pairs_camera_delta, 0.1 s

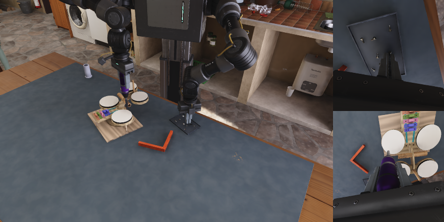R -188 -123 1047, -1 78 62, -66 -47 58, 35. L 115 51 1230, -1 78 62, 98 -13 17, 2. Camera 823, 0 -78 -62

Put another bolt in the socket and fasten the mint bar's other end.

R: position x=+0 y=-1 z=-1 grip=-10 | L: position x=-13 y=-16 z=-16 rotation rx=+1.5 ry=-4.5 rz=+0.9 grip=+3
